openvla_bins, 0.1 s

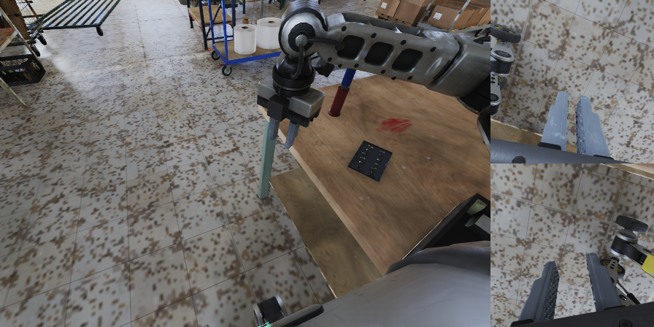R 79 -56 451, 0 64 77, 76 50 -42, 31. L -429 56 306, -1 65 76, -50 -66 56, 10. Base. Head -19 50. Camera 1270, 0 -64 -76

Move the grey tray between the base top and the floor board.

134 128 127 128 130 130 71 132 124 132 128 130 130 24 129 128 123 128 128
